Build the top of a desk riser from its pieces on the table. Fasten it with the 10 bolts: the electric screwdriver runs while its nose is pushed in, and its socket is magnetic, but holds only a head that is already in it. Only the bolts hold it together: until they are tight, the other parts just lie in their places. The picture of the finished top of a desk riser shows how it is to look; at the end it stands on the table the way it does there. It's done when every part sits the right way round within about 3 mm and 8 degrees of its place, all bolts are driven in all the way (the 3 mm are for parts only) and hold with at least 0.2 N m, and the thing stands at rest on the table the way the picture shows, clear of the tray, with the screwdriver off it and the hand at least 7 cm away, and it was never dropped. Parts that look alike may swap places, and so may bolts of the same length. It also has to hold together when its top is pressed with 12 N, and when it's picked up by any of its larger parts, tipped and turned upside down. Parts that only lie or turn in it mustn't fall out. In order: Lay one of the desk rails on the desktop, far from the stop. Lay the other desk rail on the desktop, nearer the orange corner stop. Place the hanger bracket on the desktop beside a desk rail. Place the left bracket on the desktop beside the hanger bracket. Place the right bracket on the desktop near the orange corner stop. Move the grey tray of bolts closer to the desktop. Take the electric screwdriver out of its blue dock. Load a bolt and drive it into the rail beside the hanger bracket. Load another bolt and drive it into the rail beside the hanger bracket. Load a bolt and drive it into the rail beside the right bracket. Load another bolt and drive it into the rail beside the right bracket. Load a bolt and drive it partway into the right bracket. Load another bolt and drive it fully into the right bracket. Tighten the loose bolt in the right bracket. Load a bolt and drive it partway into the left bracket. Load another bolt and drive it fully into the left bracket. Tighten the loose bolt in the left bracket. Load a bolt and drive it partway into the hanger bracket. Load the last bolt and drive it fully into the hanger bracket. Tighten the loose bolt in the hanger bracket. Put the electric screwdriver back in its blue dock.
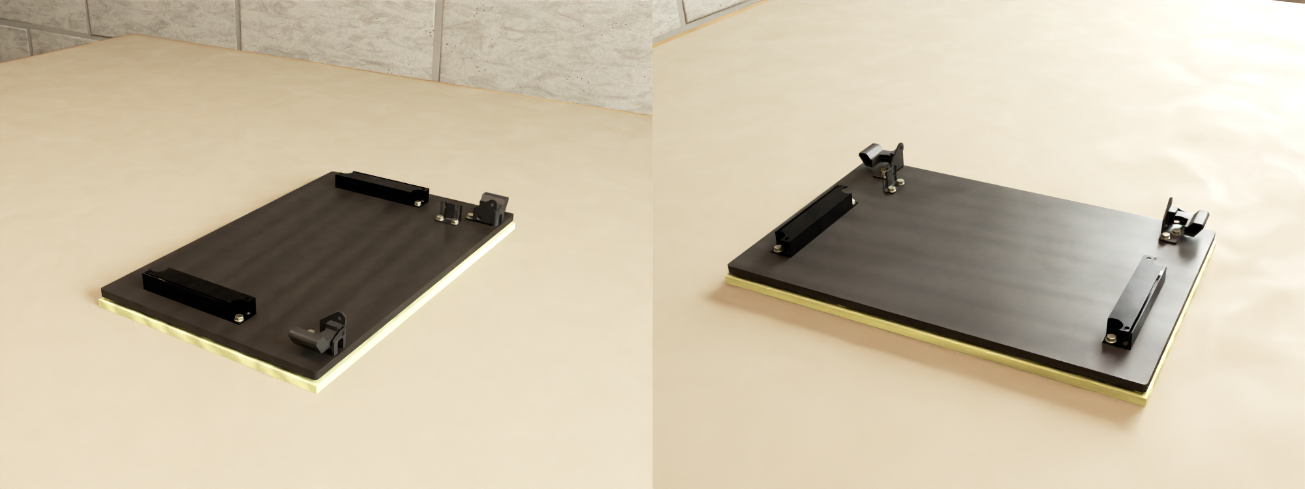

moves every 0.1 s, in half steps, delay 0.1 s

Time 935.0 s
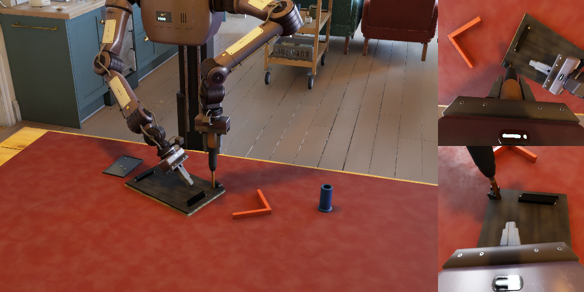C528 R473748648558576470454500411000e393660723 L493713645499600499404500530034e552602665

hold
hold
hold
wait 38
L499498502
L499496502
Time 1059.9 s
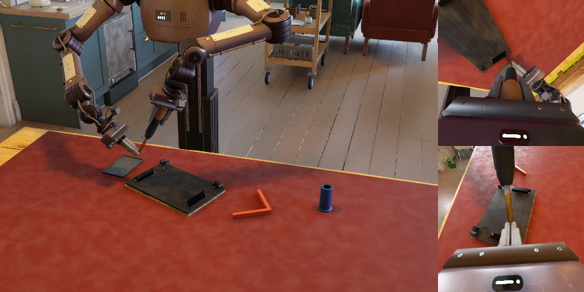C528 R427721656575562477470500405005e354645738 L444688650454588514414459470034e546608663

hold
hold
hold
hold
hold
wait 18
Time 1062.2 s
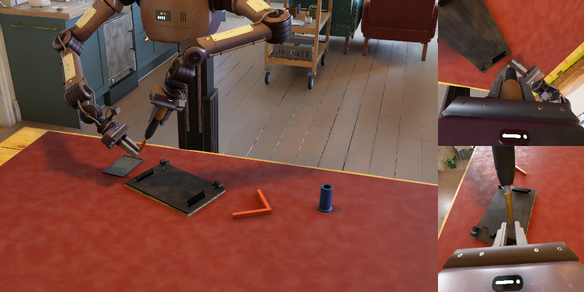C528 R427721656575562477470500405016e354645738 L444688650454588514414459470034e546608663

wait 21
R497496503 L504492502
R491494505 L506486501
R479494508 L510480502498502499500
R465496515502500501484 L514478508496504498500
R450502524503498503500 L512482523492510492500
R439512530504496506500 L507494540488518486500
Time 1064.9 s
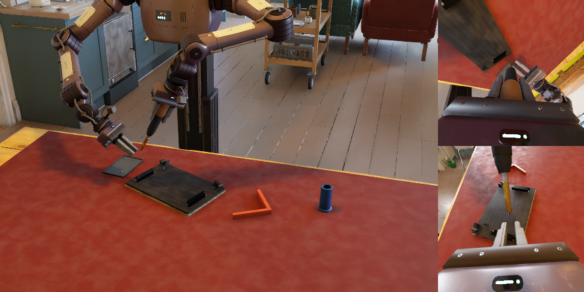C528 R422721658575562477470501405016e352643740 L446684651455588513413460471034e547607663

R450522531506492507500 L501512557483526479500
R474532526507488509500 L497528573478532475500e436490472
R515536515505486513500e523512466 L495538583480536472500
R554534501505486513500 L497542583480538470500
R582528492502486512500 L497542577484538471500
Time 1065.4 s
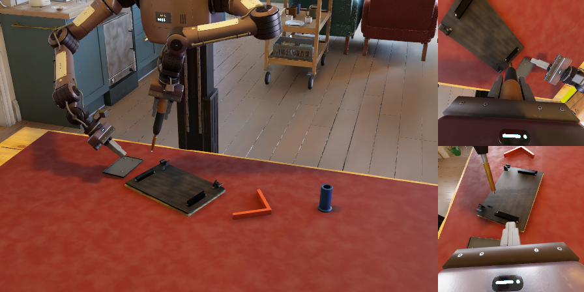C528 R414728665571569486478503403000e351642739 L446690667477597507403477501034e534603658

R594526489500486511500e550514441 L500546570489532476500
R599516482498488510500e549498432 L497538551490524483500e411502499
R598514479497488507500e554494430 L498534534494514489500
R589516482496488505500e556494435 L500526515499508493500e463504504
R574520486496490505500 L504518506
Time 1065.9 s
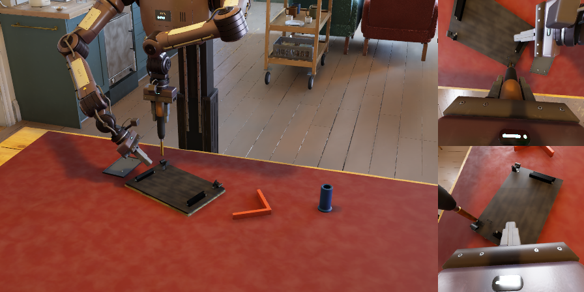C528 R441735659566575496492502400000e368644719 L445703683499600499404499529034e507605656

R552526490 L502506501
R533532495499498502500e545502472
R515532500499498502500
R504526500e528500486 L500496504
R501522503
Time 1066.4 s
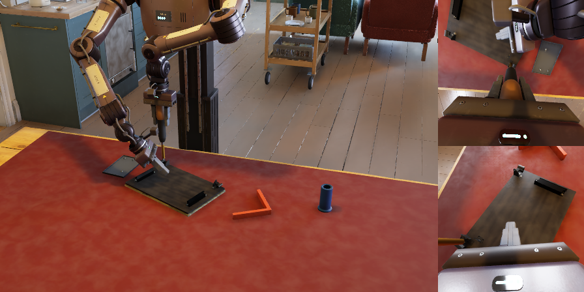C528 R451742657564577498496500400000e377644713 L445704683499600499405500530034e506606656

R499516502
R499512502e512498492
R499508502
R499504502
R500504504
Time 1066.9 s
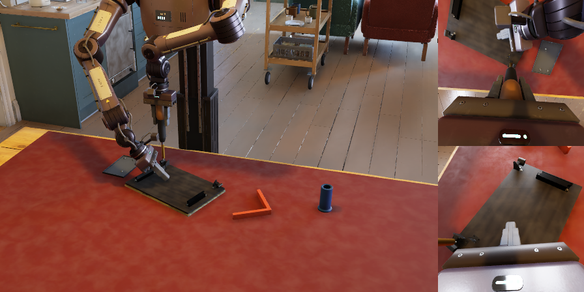C528 R451747657564577497496500400000e380645712 L445704683499600499405500530034e506606656

R501504503e512496492
R501504503
R500504500
R500506504
hold
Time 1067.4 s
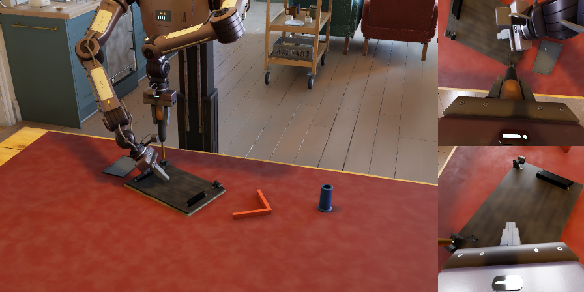C528 R451748657564576497496500400000e381644711 L445704683499600499405500530034e506605656

R501508503
hold
hold
hold
hold
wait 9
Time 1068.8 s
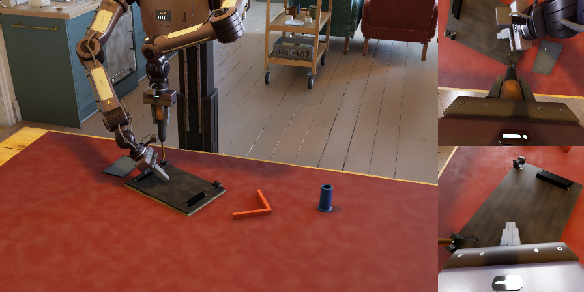C528 R451748657565576497496500400000e382644711 L445704683499600499405500530034e506606656

hold
hold
hold
hold
hold
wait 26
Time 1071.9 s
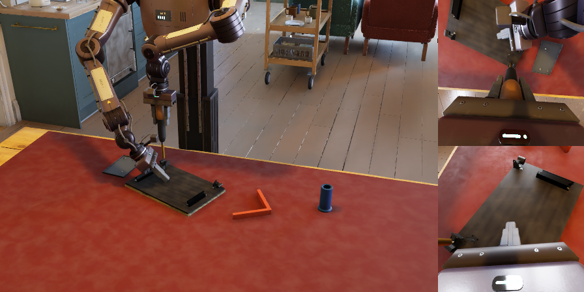C528 R451748657565576497496500400000e382644711 L445704683499600499405500530034e506606656

hold
hold
hold
hold
hold
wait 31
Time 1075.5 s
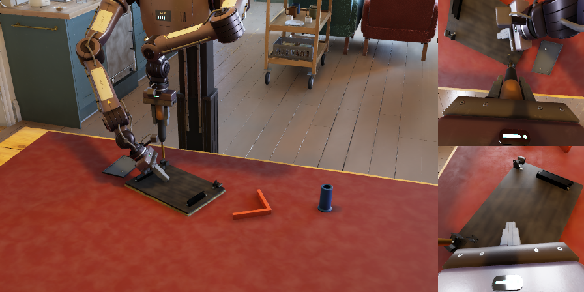C528 R451748657565576497496500400000e382644711 L445704683499600499405500530034e506606656

hold
hold
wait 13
L502498501
L502504501
L501510498
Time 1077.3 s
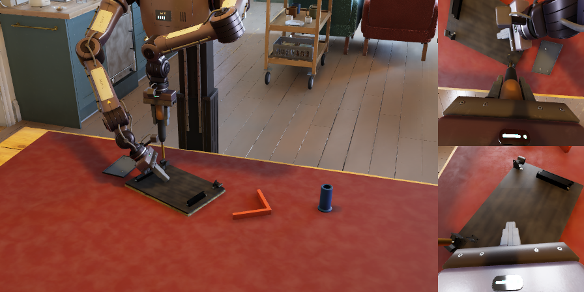C528 R451748657565576497496500400000e382644711 L445704683499600499405500530034e506606656

L501516498
L503520499
L502520501
L501516503
L501512503
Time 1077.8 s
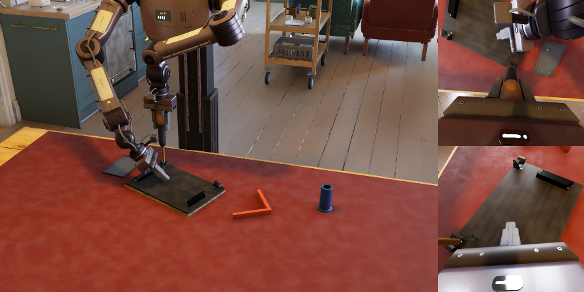C528 R451748657565576497496500400000e382644711 L445710683499600499405500530034e506608656

L500506500
hold
L502498501
hold
L504498502
hold
L502498501
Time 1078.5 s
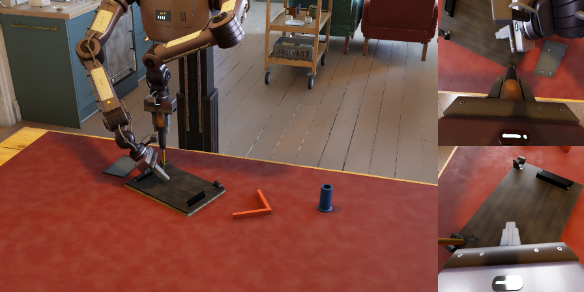C528 R451748657565576497496500400000e382644711 L445712683499600499405500530034e506610656

L500500500
hold
L502500501
hold
L503500499
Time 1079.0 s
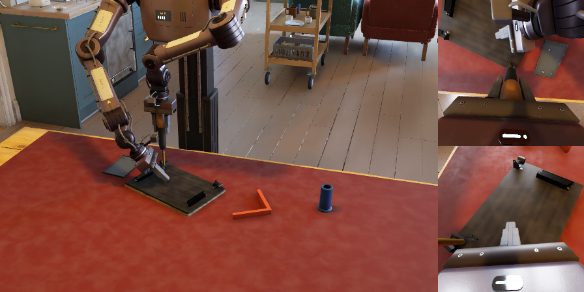C528 R451748657565576497496500400000e382644711 L445712683499600499405500530034e506610657

hold
L502498501
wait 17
L502500501
hold
L502500501
L500502500
hold
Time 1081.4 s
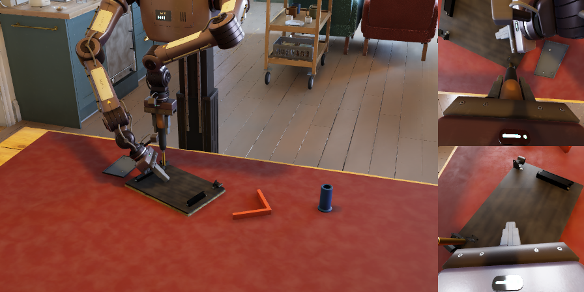C528 R451748657565576497496500400000e382644711 L445713683500600499405500530034e506610657

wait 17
L502502501
L502504501
hold
L502506501
hold
hold
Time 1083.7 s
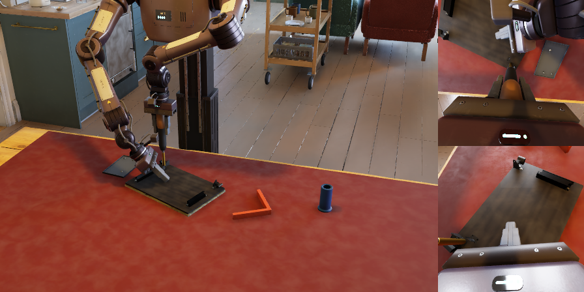C528 R451748657565576497496500400000e382644711 L445713683500600499405500530034e505611657

L502506501
hold
hold
hold
L504506502
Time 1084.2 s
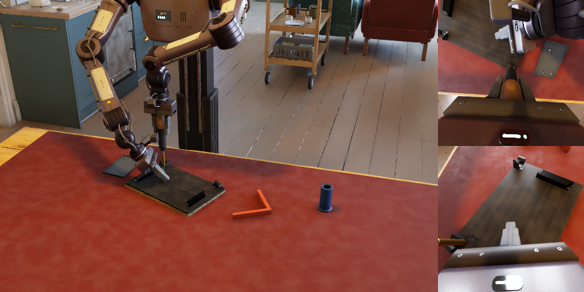C528 R451748657565576497496500400000e382644711 L445713683499600499405500530034e505611657

hold
hold
hold
L503506499
hold
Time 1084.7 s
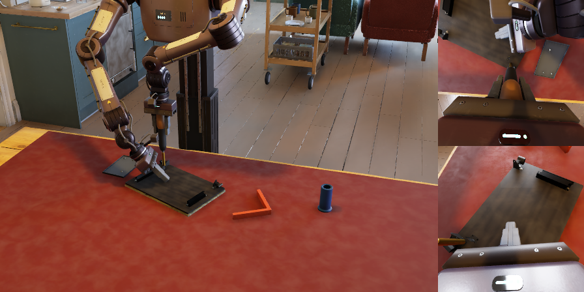C528 R451748657565576497496500400000e382644711 L445714683500600499405500530034e505611657

L502502501
L502500501
L502498501
hold
L501500503
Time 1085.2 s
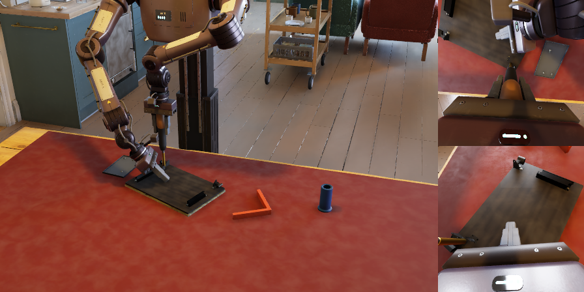C528 R451748657565576497496500400000e382644711 L445713683500600499405500530034e505611657

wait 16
L502502501
hold
L502504501
L502506501
L501506503
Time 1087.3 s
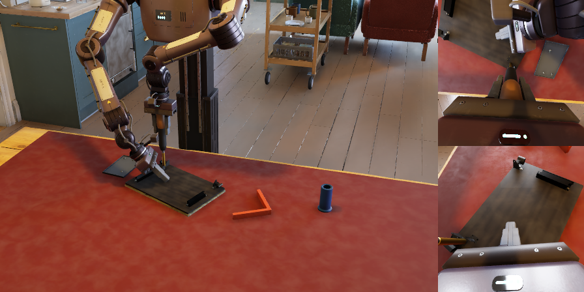C528 R451748657565576497496500400000e382644711 L445713683500600499405500530034e505611657

hold
hold
hold
L502506501
hold
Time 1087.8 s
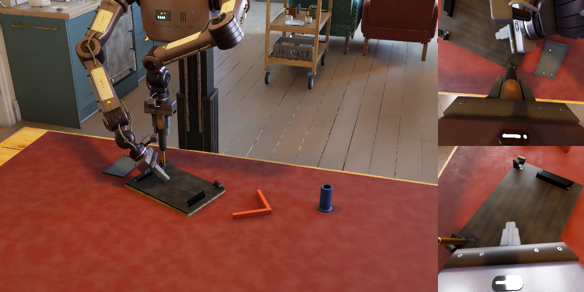C528 R451748657565576497496500400000e382644711 L445714683500600498405500530034e505611657

hold
hold
hold
hold
hold
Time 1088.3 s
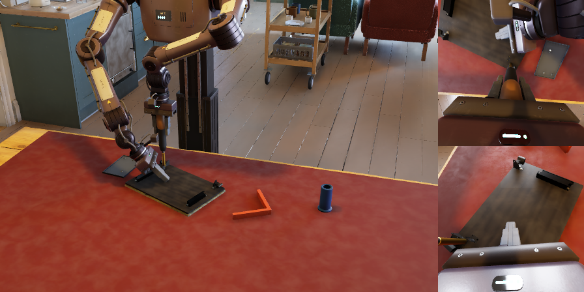C528 R451748657565576497496500400000e382644711 L445714683500600499405500530034e505611657

hold
L502500501
L502498501
L502496501
hold
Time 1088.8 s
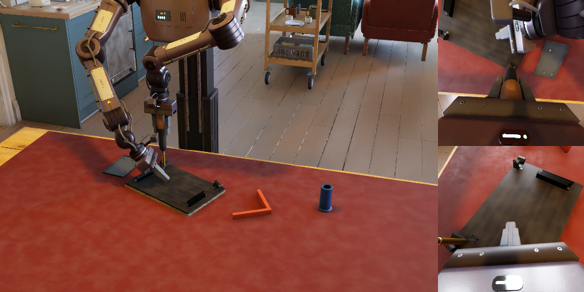C528 R451748657565576497496500400000e382644711 L445713683500600499405500530034e505611657

hold
hold
hold
hold
hold
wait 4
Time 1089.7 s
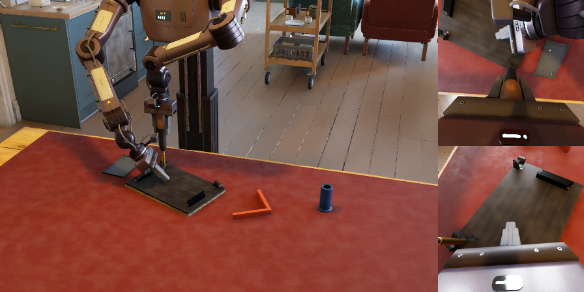C528 R451748657565576497496500400000e382644711 L445713683500600499405500530034e506611657

hold
hold
hold
hold
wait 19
L501496503
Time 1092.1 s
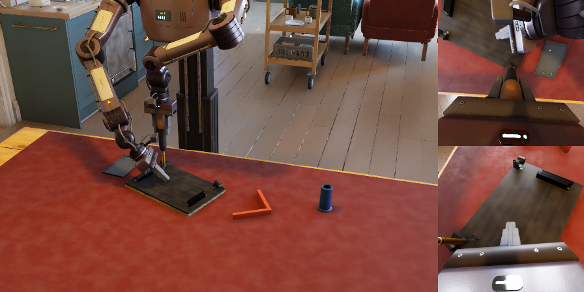C528 R451748657565576497496500400000e382644711 L445713683500600499405500530034e506611657

hold
L500490500
L500484500
L502478501
L502474501
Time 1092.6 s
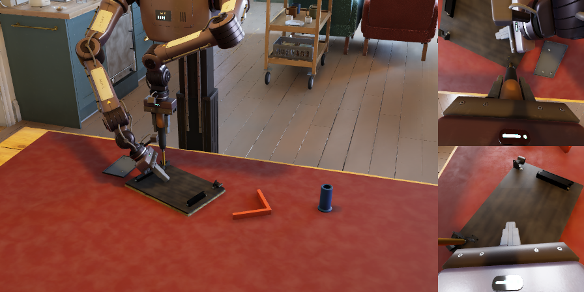C528 R451748657565576497496500400000e382644711 L445711683499600499405500530034e506610656

L500472500
L502474501
L502478501
R500506504 L500484500
R500498504 L502490501
